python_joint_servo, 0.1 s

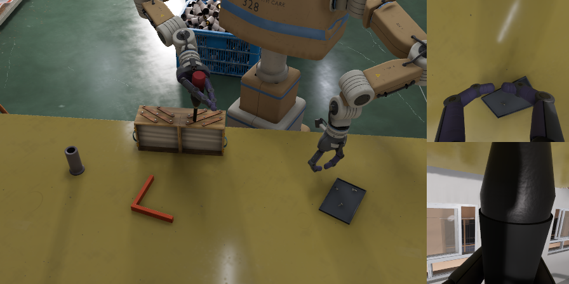R joints 77 16 -86 86 -5 -24 -12, 587 75 1078, 67 71 -19, -73 68 -2, 0, tips 0 24 142, 0 31 157. L joints 77 59 -89 104 -74 -13 102, 376 377 823, 11 -3 -99, -86 50 -11, 10, tips 0 14 130, 0 -13 131. Torso joints 497. Base. Camera 1282 575 1781, -60 -39 -70, -56 83 1
right.servo_j([1.343, 0.286, -1.493, 1.498, -0.091, -0.418, -0.202])
right.gripper.move(0.000)
right.move_thumb(0.000, 0.024, 0.142)
right.move_index(0.000, 0.031, 0.157)
left.servo_j([1.339, 1.030, -1.558, 1.808, -1.296, -0.226, 1.783])
left.gripper.move(0.010)
left.move_thumb(0.000, 0.014, 0.130)
left.move_index(0.000, -0.013, 0.131)
torso.move(0.497)
base.move(0.000, 0.000, 0.000)

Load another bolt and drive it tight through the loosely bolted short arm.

right.servo_j([1.315, 0.231, -1.477, 1.371, 0.035, -0.279, -0.251])
right.move_thumb(0.013, 0.057, 0.108)
right.move_index(-0.012, -0.031, 0.134)
left.servo_j([1.351, 1.002, -1.653, 1.673, -1.291, -0.235, 1.889])
torso.move(0.498)
